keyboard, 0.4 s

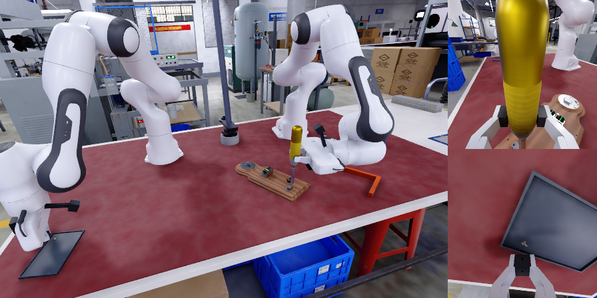R -552 488 483, 0 100 0, 49 0 -87, 0. L 223 370 678, -100 -1 -1, -1 0 100, 33. Camera 519, -2 44 90, 100 6 0

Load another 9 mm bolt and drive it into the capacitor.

R> a1 f8 e6 z5 L> x33
